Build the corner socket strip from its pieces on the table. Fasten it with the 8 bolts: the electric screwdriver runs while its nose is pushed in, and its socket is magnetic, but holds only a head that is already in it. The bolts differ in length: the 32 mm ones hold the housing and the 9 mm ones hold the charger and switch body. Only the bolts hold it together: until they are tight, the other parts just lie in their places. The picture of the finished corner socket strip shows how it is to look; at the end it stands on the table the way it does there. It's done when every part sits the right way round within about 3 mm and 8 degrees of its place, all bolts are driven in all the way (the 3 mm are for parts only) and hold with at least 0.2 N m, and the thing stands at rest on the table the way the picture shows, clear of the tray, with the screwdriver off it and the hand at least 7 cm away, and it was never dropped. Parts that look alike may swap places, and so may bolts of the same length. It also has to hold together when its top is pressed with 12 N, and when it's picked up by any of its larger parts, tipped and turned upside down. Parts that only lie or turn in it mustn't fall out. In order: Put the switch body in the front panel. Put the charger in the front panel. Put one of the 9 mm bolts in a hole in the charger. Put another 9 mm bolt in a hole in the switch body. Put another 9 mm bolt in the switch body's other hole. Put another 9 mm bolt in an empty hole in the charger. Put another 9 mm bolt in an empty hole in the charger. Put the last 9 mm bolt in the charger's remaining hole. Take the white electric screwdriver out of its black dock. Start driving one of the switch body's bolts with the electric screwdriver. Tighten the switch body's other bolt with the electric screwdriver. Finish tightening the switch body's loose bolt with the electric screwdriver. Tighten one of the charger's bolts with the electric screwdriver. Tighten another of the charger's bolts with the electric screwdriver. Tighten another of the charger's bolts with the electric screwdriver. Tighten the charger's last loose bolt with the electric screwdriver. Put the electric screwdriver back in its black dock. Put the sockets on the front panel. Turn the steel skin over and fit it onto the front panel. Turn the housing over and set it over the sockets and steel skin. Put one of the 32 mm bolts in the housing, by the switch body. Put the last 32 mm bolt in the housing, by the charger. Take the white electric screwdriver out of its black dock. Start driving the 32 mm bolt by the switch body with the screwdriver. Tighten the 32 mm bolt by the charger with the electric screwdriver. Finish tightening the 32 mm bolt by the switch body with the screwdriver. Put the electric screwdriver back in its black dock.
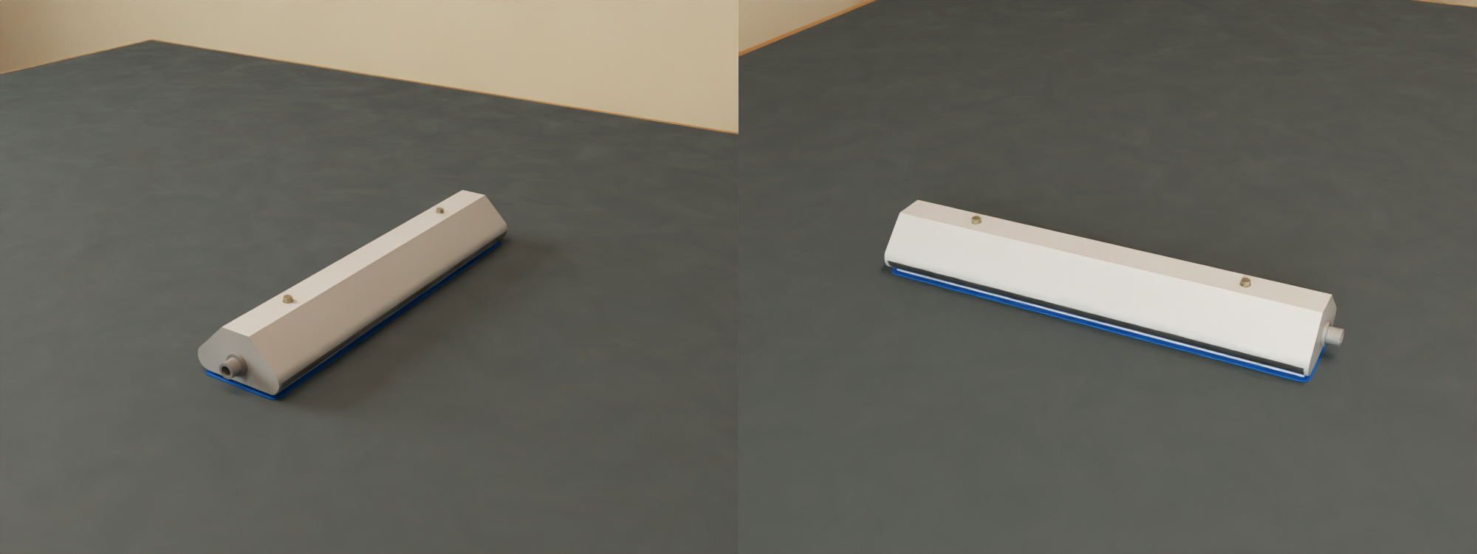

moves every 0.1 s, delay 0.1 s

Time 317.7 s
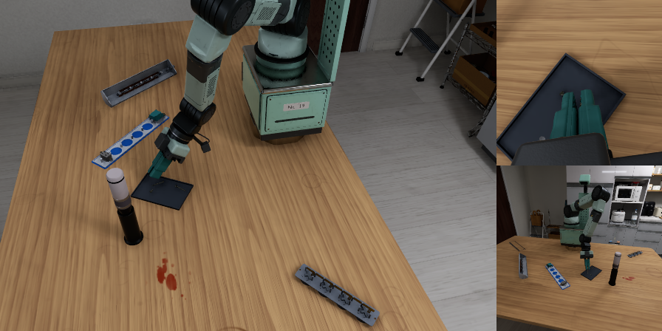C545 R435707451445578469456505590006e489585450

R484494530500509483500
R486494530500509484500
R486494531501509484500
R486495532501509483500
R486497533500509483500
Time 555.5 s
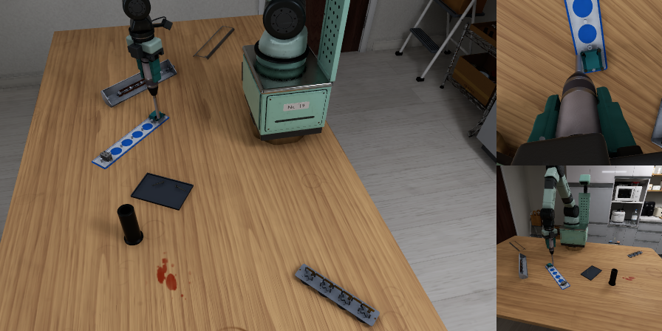C545 R429672520502600501416501555036e475547529

R498489502
hold
hold
hold
R500499501
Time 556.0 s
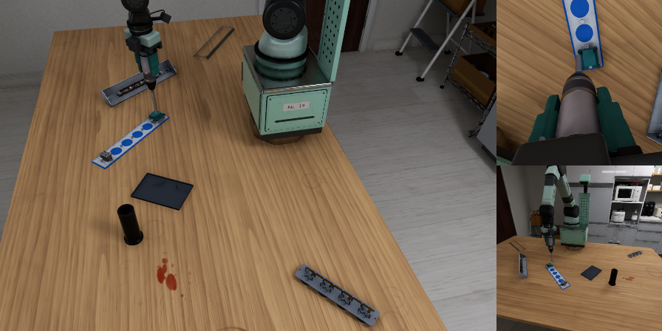C545 R428668520501600501416500555036e478545529

hold
hold
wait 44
R497500501499500499500
R494502503498500496500
R490504506497500493500
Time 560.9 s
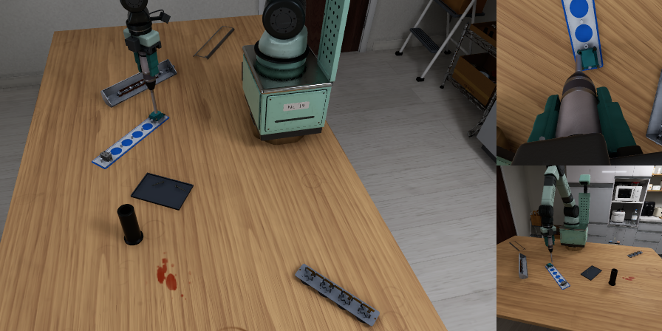C545 R428668521503600500416502555036e477546530

R486506507495500490500
R485508507494500488500
R486509507495500489500
R489508505496500492500
R493508503497500495500
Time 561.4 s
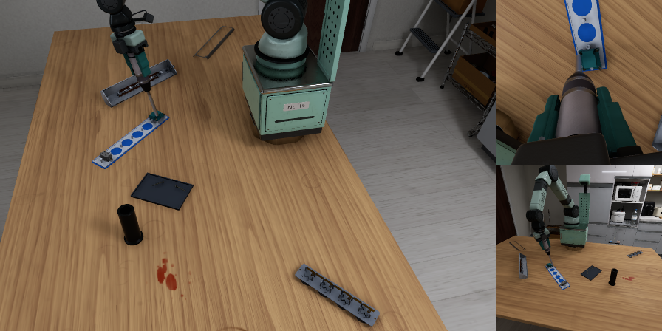C545 R421673525521597492419522554036e466556537

R497505501
hold
R499499500
hold
hold
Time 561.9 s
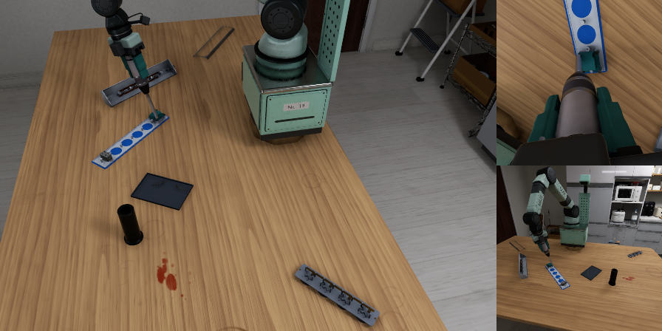C545 R419675525524596490419526553036e462560539

hold
hold
hold
hold
hold
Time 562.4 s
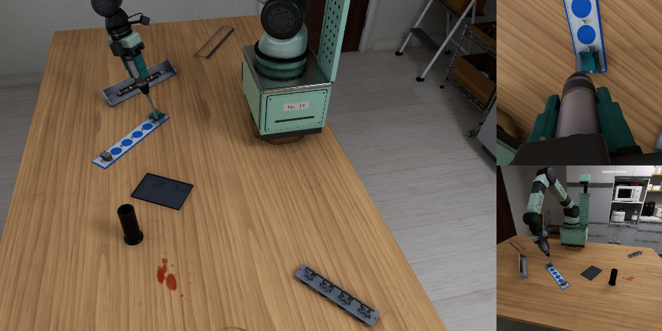C545 R419675525524597490419526553036e462560539

hold
hold
hold
hold
hold
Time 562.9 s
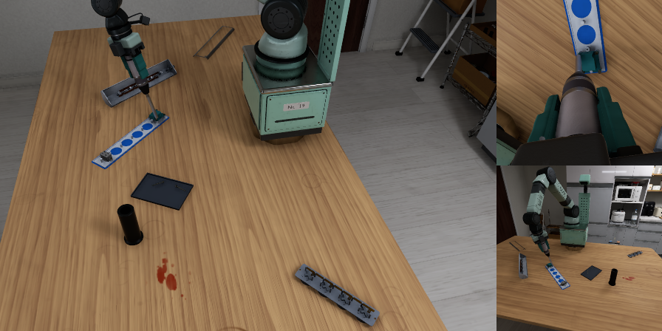C545 R419675525524597490419526553036e462560539

hold
R500499500501500499500
R501499498
R501499497
hold
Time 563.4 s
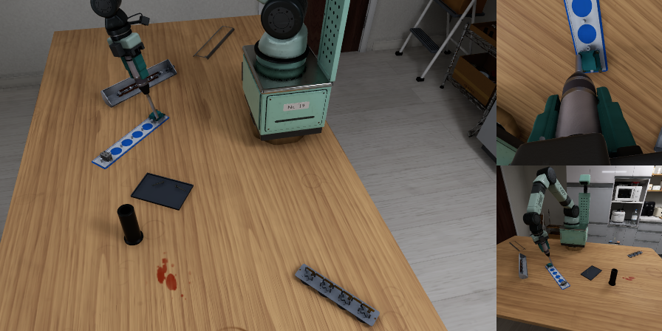C545 R420675524525596491420526553036e462560538

hold
hold
hold
hold
hold
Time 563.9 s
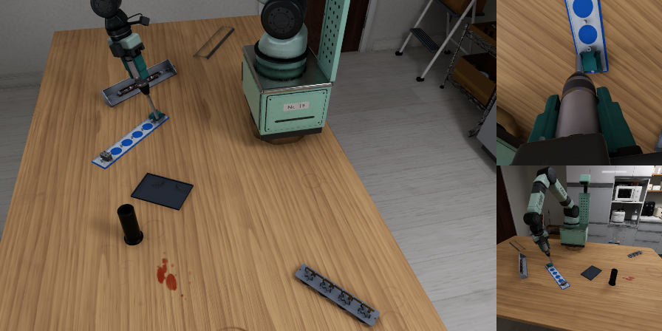C545 R420675524525596491420526553036e462560538

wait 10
R500500501
R502501500500500502500
R506500498501500505500
R511499495504500508500
R516499492506500511500
R518499492506500512500
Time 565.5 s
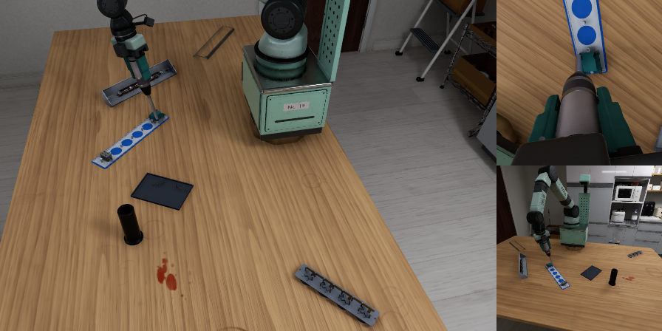C545 R422675523518598493418519554036e465556536

R517499493505500511500
R512500495503500507500
R505498497
R502494499501500500500
R500489501
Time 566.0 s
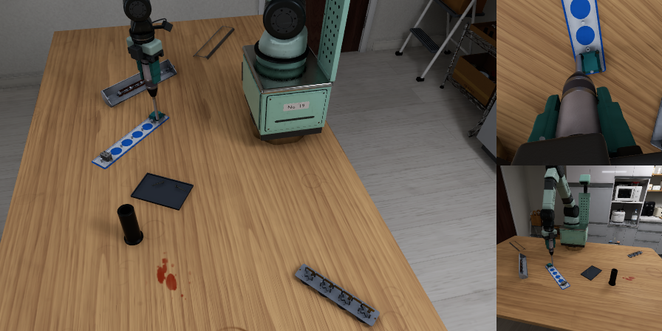C545 R429674520501600501416500555036e474548528

R499485501
R499485501
R499489500
R500494500
hold
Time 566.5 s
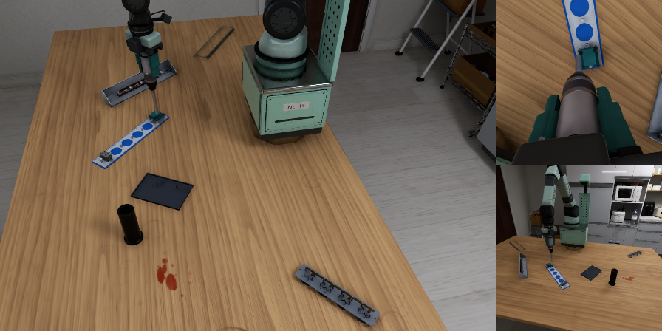C545 R429668520501600501416500555036e478545529

hold
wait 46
R499501500
R498506500
R496514499501500499500
R496515499
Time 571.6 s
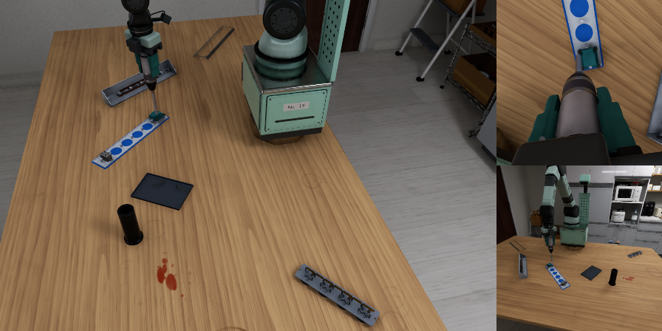C545 R428669520501600501416500555036e477546529

R498509500
hold
hold
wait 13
R500500500
R500502500
